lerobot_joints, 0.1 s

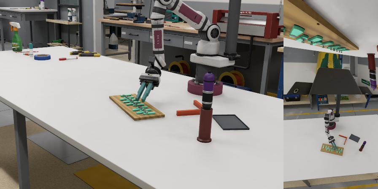R joints 15 53 131 117 78 -26, 448 28 812, 79 41 -46, -46 89 -1, 14. Camera 1346 1030 1213, -64 -71 -27, -75 66 2
{"j1.pos": 15.4, "j2.pos": 53.1, "j3.pos": 131.3, "j4.pos": 117.0, "j5.pos": 77.6, "j6.pos": -25.5, "grip.pos": 18}

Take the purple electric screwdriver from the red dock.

{"j1.pos": 15.9, "j2.pos": 45.0, "j3.pos": 131.9, "j4.pos": 112.9, "j5.pos": 66.2, "j6.pos": -15.2, "grip.pos": 18}
